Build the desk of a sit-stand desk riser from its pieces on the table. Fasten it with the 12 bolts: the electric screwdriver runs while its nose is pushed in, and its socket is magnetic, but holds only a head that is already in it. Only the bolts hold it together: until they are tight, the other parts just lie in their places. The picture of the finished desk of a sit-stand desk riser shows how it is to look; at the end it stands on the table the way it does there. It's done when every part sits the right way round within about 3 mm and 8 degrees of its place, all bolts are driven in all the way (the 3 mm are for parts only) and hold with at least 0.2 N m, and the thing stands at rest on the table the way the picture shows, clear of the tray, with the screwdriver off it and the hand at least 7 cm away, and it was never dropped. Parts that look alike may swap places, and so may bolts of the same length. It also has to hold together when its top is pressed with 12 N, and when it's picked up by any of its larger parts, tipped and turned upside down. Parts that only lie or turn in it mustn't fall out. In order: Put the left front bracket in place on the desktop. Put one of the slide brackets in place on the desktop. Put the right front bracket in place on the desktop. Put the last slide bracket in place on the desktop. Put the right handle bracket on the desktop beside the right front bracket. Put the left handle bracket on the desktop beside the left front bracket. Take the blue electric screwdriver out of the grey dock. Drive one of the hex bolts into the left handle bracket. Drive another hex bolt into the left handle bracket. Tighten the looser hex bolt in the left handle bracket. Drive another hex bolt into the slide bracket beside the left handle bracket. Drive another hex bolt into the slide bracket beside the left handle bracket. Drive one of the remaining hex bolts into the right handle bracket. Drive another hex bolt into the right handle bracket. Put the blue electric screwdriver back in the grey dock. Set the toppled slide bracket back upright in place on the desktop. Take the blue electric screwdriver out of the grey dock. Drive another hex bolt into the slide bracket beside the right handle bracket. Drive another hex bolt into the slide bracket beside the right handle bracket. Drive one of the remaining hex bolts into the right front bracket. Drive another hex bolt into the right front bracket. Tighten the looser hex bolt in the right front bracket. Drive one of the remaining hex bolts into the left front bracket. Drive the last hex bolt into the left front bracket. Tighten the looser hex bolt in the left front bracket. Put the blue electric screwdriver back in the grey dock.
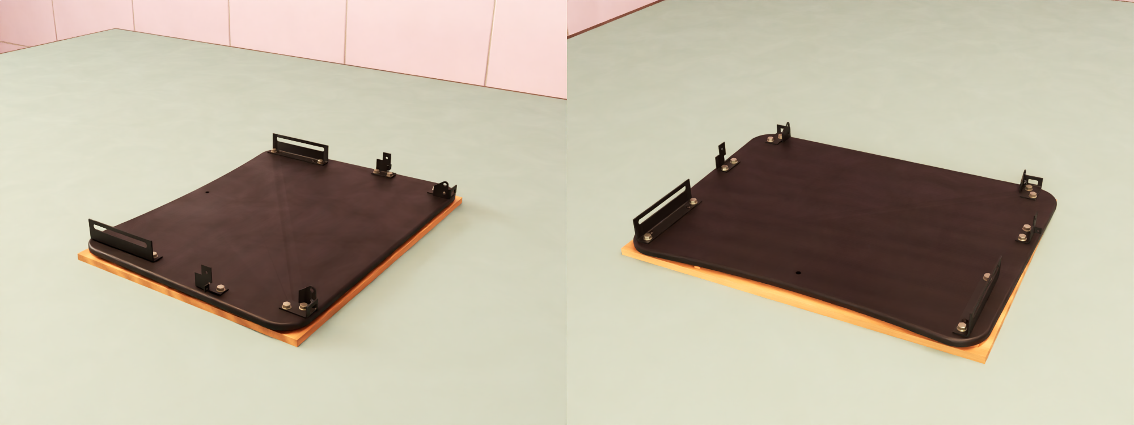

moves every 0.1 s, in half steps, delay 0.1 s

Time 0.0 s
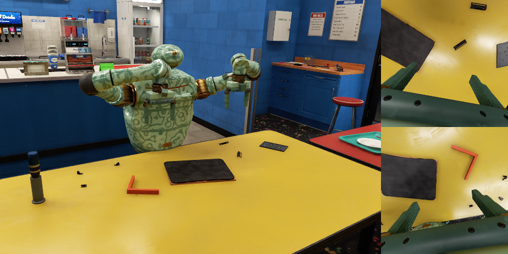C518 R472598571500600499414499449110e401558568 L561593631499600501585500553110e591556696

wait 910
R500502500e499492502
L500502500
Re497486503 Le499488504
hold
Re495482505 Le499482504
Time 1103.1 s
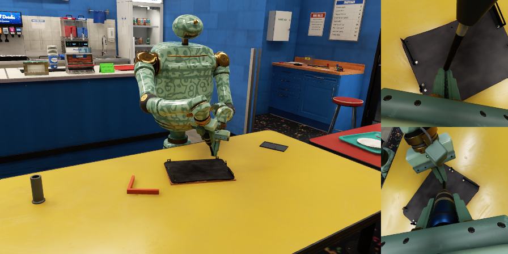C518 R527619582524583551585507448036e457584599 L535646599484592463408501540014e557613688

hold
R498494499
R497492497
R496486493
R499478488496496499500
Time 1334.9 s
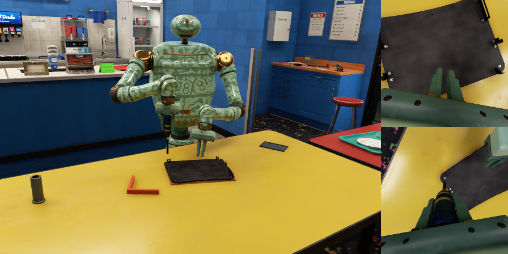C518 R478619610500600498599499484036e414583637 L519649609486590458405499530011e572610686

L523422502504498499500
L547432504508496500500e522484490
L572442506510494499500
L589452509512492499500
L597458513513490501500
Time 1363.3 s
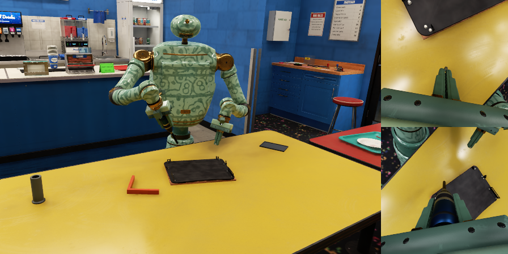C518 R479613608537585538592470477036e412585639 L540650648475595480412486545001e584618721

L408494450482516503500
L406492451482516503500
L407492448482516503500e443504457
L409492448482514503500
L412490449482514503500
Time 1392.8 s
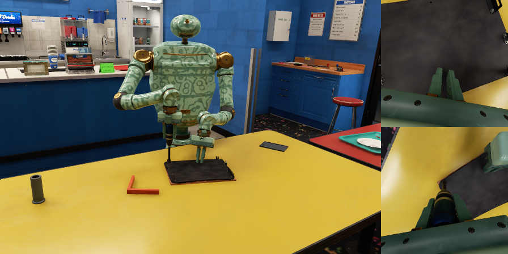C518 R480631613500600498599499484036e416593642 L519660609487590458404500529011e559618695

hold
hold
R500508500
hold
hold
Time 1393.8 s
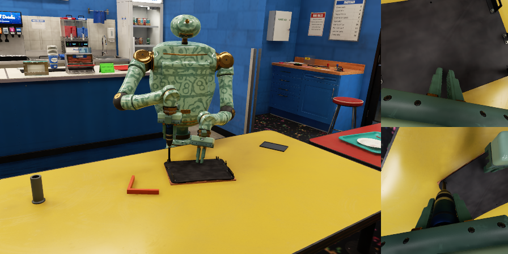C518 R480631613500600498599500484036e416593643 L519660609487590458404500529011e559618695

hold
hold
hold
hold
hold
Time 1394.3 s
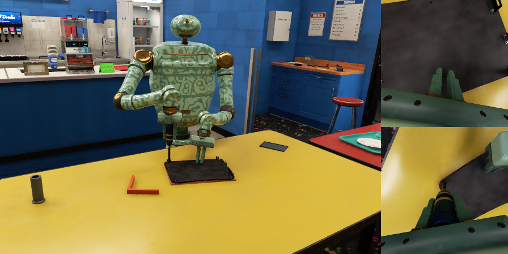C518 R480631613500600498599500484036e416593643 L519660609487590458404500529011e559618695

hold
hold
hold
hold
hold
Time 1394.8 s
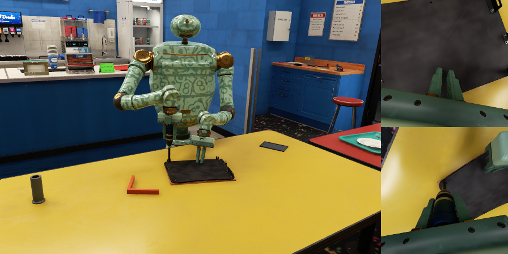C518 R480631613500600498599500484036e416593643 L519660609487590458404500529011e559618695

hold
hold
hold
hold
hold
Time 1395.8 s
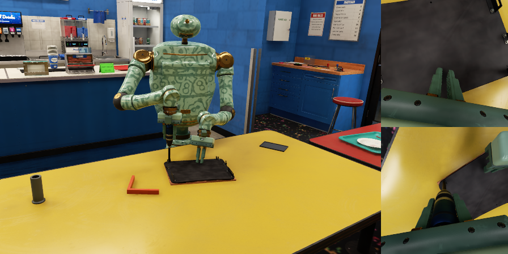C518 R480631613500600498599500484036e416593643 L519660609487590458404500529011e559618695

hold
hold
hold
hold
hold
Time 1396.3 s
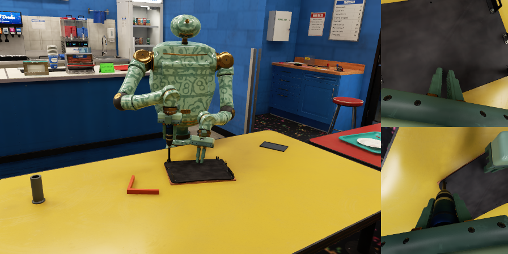C518 R480631613500600498599500484036e416593643 L519660609487590458404500529011e559618695

hold
hold
hold
hold
hold
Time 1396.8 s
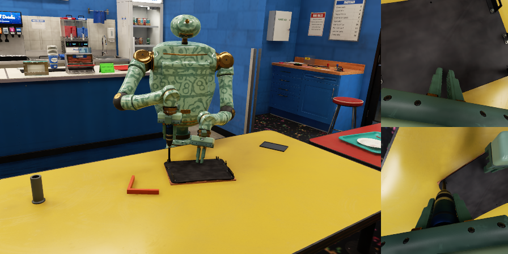C518 R480631613500600498599500484036e416593643 L519660609487590458404500529011e559618695

hold
hold
hold
hold
R500504500
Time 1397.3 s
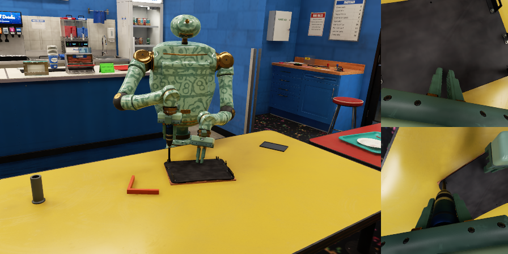C518 R480631613500600498599500484036e416593643 L519660609487590458404500529011e559618695

R500502500
R500498500
R499492498
R497488497
R496484493
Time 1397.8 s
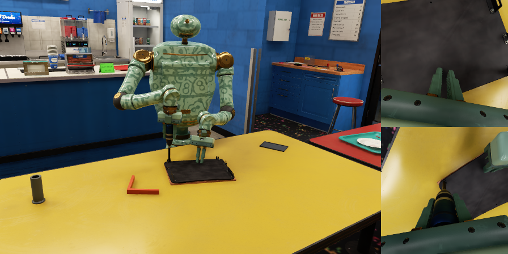C518 R480631613500600498599499484036e416592642 L519660609487590458404500529011e559618695

R495484489
R497494488
R497500490
R498502494
R501502498
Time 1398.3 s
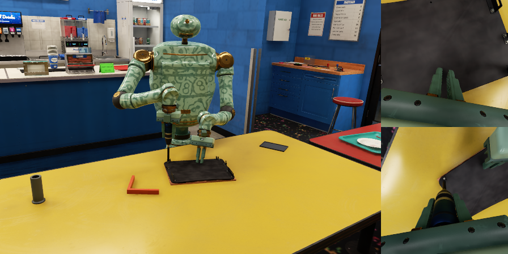C518 R479629610501600498599499484036e416591641 L519660609487590458404500529011e559618695

R502502499
R501502502
hold
R498500501
hold
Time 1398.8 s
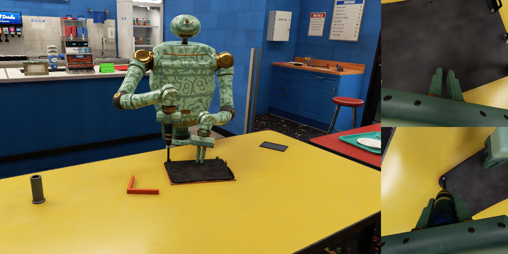C518 R479630610501600498599499484036e416592642 L519660609487590458404500529011e559618695

R500500500
hold
hold
hold
hold
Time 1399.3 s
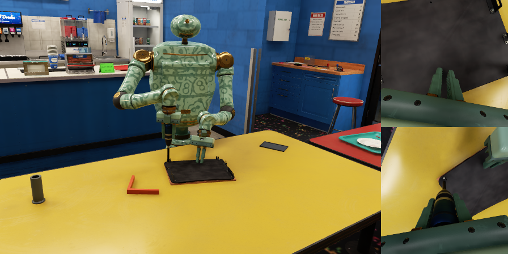C518 R479630610501600498599499484036e416592642 L519660609487590458404500529011e559618695

hold
hold
hold
hold
hold
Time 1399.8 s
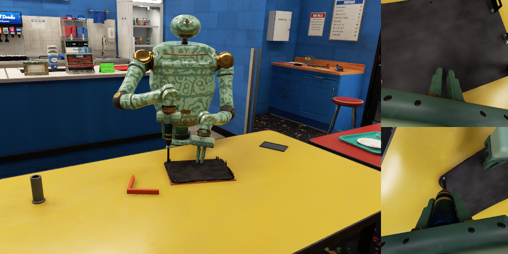C518 R479630610501600498599499484036e416592642 L519660609487590458404500529011e559618695

hold
hold
hold
hold
hold
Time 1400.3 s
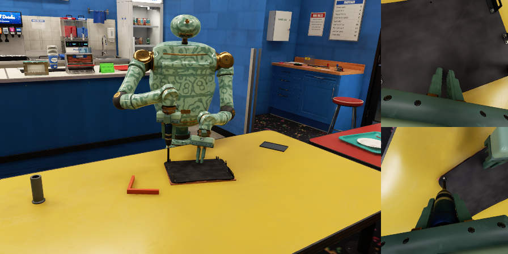C518 R479630610501600498599499484036e416592642 L519660609487590458404500529011e559618695

hold
hold
R501502502
hold
R499504502
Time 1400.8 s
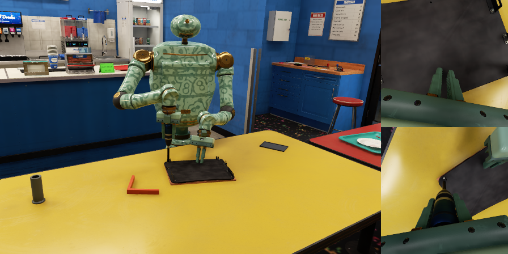C518 R479630610500600498599499484036e416592642 L519660609487590458404500529011e559618695

R498506501
R500508500
R501508502
R501508502
R500506500
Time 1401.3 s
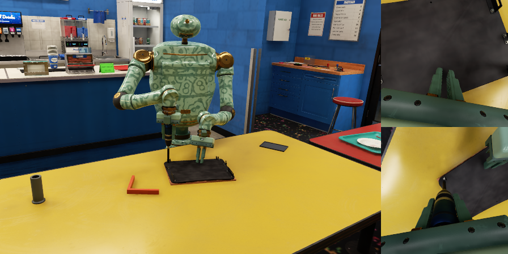C518 R479631610500600498599499485036e416592642 L519660609487590458404500529011e559618695

R500506500
R500506500
hold
R498506501
hold
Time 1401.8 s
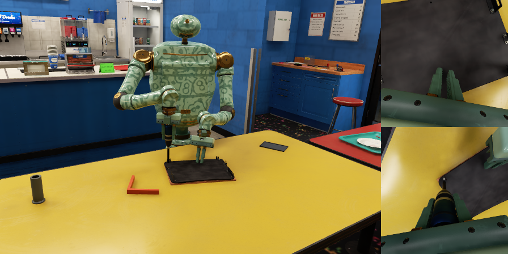C518 R479631610500600498599499485036e416592642 L519660609487590458404500529011e559618695

hold
R500506500
hold
hold
hold
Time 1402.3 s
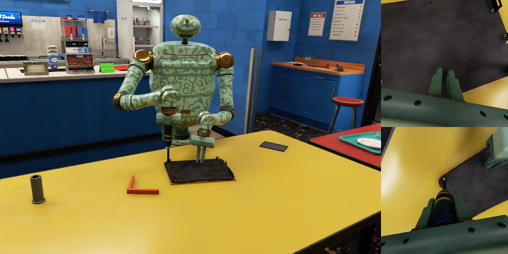C518 R479631610501600498599499485036e416593642 L519660609487590458404500529011e559618695

hold
hold
hold
hold
hold
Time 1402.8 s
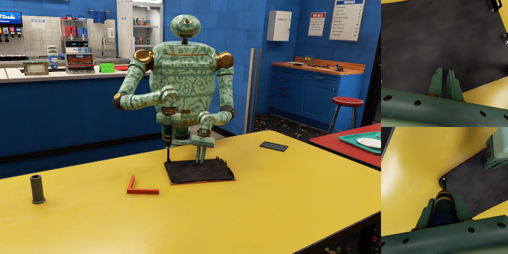C518 R479631610501600498599499485036e416593642 L519660609487590458404500529011e559618695

hold
hold
hold
hold
hold
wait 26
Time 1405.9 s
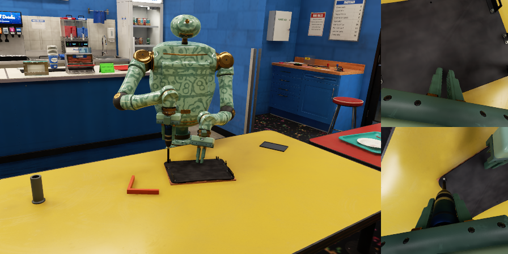C518 R479631610501600498599499485036e416593642 L519660609487590458404500529011e559618695

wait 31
R500498500
R500486500
R498464499
R495430495
R495432495e493454475
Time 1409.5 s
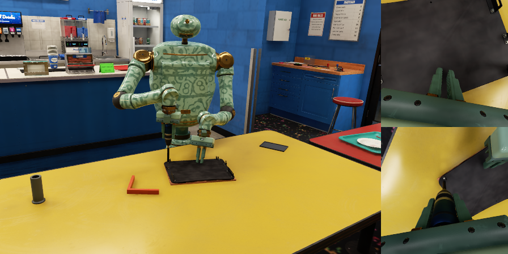C518 R479628610501600498599499484036e415590641 L519660609487590458404500529011e559618695

R498464499
L500496500
L501488502
R500496500 L508474506
L522464513502500499500
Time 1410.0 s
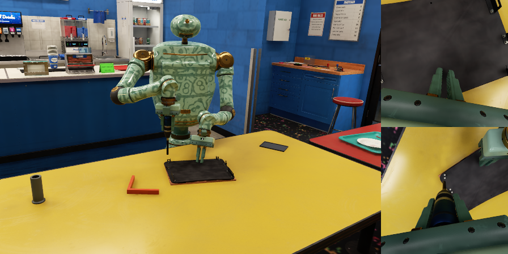C518 R478619609501600498599499484036e414584638 L519659609487590458404500529011e559618695

L544462523504500499500
L568470538506500498500
L584476544506500498500e546508539
L591478544506500498500
L591474546508500498500
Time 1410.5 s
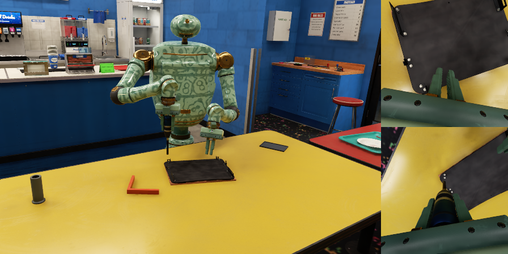C518 R478619609501600498599499484036e414584638 L533650616488591461404499529011e567619701

L592470548507500496500e555496535
L594468549507500496500
L594468549508500498500
L594466549508500498500e561480535
L593466547508500498500
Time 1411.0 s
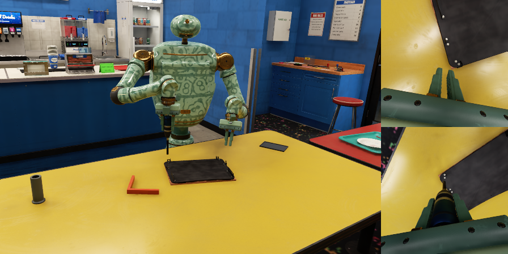C518 R478619609501600498599499484036e414584637 L558642629490594466404500529011e584617712

L593464547508500498500
L592464550508500498500e567462540
L590466550508500498500
L583470546506500498500
L568476538506500498500e540466535
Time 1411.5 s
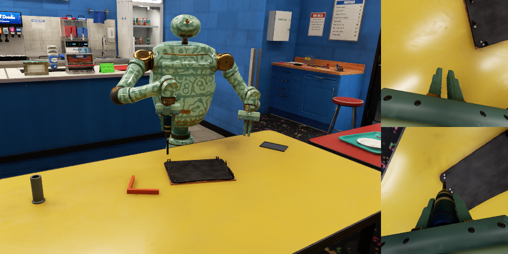C518 R478619609501600498599499484036e414584638 L583633643491596472404500529011e601608723

L547482529
L527488517
hold
hold
hold
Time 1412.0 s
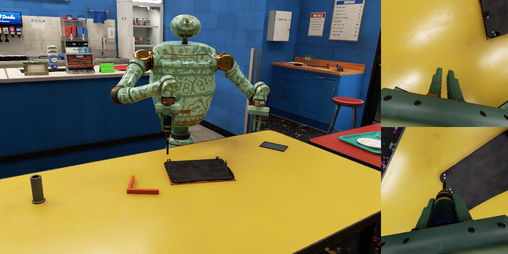C518 R478619609501600498599499484036e414584638 L595629649492596474404499529011e608602729

hold
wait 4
B502496502
B507488506
B512478510
B516470514
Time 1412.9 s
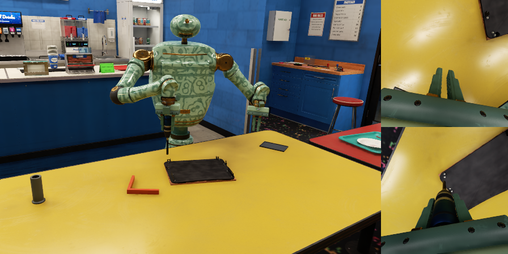C518 R478619608500600497599499485036e413584635 L594629648492596474404499528011e606602729

B520463517
B523457520
B526453523
B528450524
B528450523
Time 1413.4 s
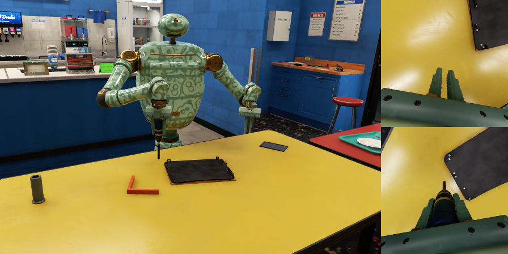C518 R468619591501600498600499492036e402584614 L581629640494596474402499521011e587602721

B526452522
B524456521
B522460519
B518467515
B513475511
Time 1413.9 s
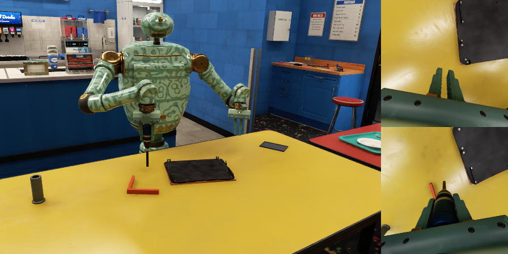C518 R458619571501600498600499500036e390584588 L566629628496596474401499513011e566602710

L503500503500500500500 B508484508
hold
hold
hold
L499498502
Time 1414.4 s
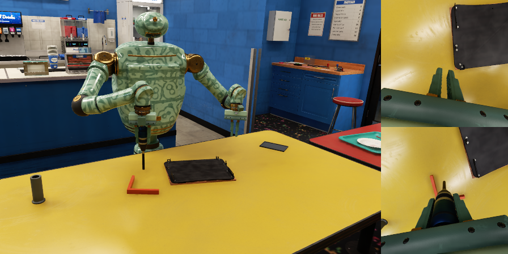C518 R455619565501600498600499503036e387584581 L562629625497596474401500511011e560602706

hold
hold
hold
hold
hold
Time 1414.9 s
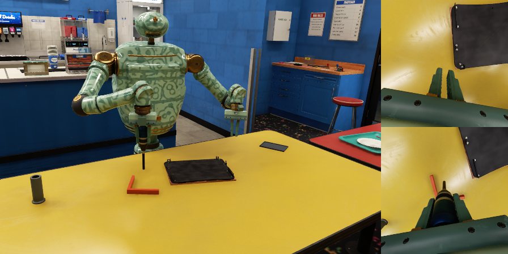C518 R455619565501600498600499503036e387584581 L562629625497596474401500511011e560602706

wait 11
R494496500500504500500
R481494493500510500500
R462490483500522500500
R436482472502538499500
R418478464502550499500
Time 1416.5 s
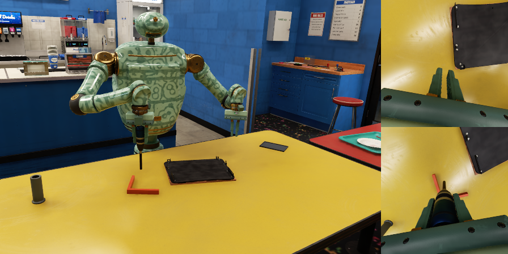C518 R451618563501600498600499494036e383583580 L562629625497596474401499511011e560602706

R410478458500554500500e430474509
R408480456500556500500
R409480456502558499500
R411480455500558500500
R411480455501558502500
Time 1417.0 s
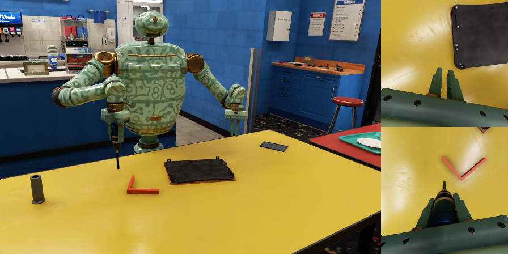C518 R428613551501600499584499445036e364575583 L562629625497596474401499511011e560602706

R410480458501558502500
R408482458500558500500
R408480456500558500500e461480517
R408478456501558502500
R409480456501558502500
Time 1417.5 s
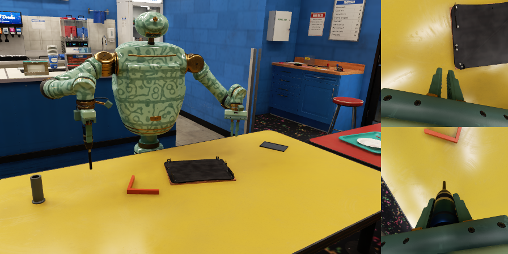C518 R403609538500600499541499409036e351567587 L562629625497596474401500511011e560602706

R409480456499558502500
R408480456499558502500
R408478458499558502500
R412478459499556502500
R417480462499554502500
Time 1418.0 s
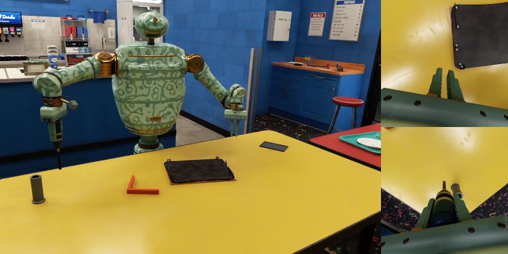C518 R378604524499600500486500401036e346561589 L562629625497596474401500511011e561602706

R430482469499546502500
R451486478499532502500
R474492488500516500500
R491496496500506500500
hold
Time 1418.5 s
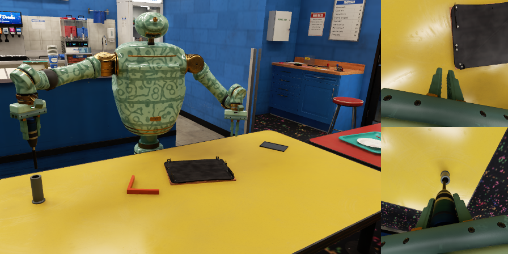C518 R361600516499600501452500412036e348558587 L562629625497596474401500511011e561602706

hold
hold
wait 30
R500498500
R500504500
R498512501
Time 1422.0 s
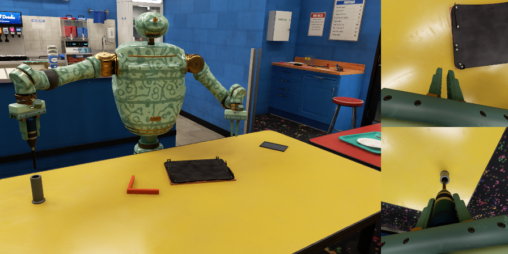C518 R361601516498600501451500413036e348558587 L562629625497596474401500511011e561602706

R496528501498500501500
R497544503
R497556503
R496562501
R500564500
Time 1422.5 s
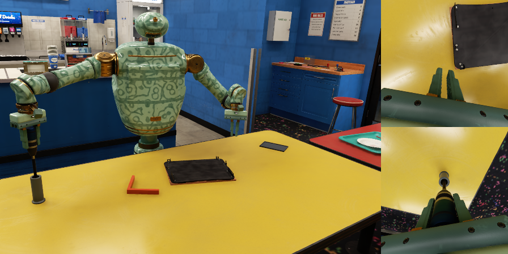C518 R361611516498600500451499413036e348562588 L562629625497596474401500511011e561602706

R502562499
R501554502
R499540502
R499524502
R501512502
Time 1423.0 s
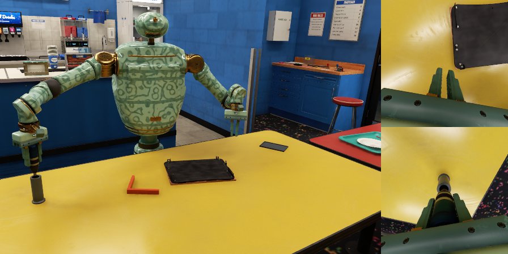C518 R360627516498600500451499413036e350568588 L562629625497596474401500511011e561602706

R501504502
hold
hold
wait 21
R500498500
R500500500
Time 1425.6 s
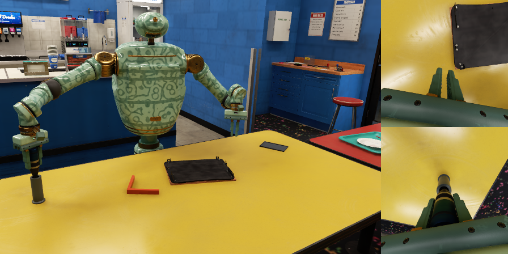C518 R360629516498600500451499413036e350569588 L562629625497596474401500511011e561602706

R502502499
R502506501
R502506501
R500506500
R500506500
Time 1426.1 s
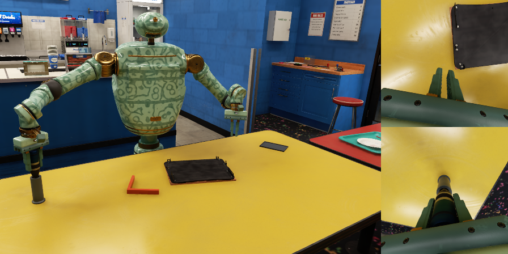C518 R361631516498600500451499413036e350570588 L562629625497596474401500511011e561602706

R500506500
R501504502
R501502502
R500500500
hold
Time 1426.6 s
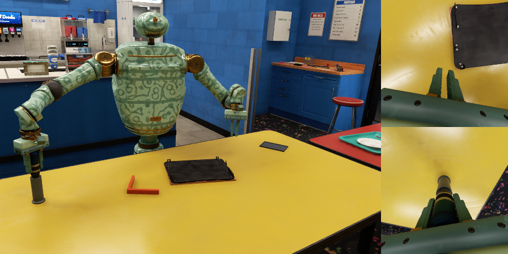C518 R361633516498600500451499413036e351571588 L562629625497596474401500511011e561602706

hold
hold
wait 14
R500500500500500500539
hold
hold
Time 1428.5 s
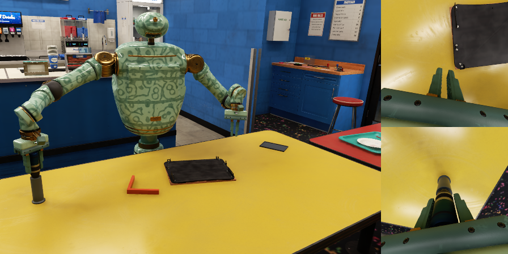C518 R361633516498600500451499413054e351571588 L562629625497596474401500511011e561602706

R498498501
hold
hold
R500496500
R500474500
R500444500
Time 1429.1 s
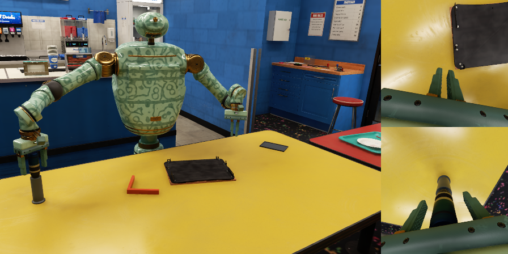C518 R361633516498600500451499413075e351571588 L562629625497596474401500511011e561602706

R501426502
R501420502
R500422500
R498430501
R498456501
